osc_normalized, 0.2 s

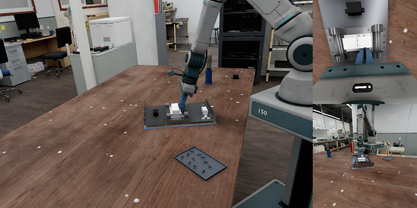R 269 -416 42, 21 -20 -96, -50 -86 7, 6. Base. Camera 864 394 497, -45 -80 -40, -85 52 -7

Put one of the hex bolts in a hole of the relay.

[-0.005, 0.004, 0.006, 0.000, 0.000, 0.000, 0.78, 0.000, 0.000, 0.000]
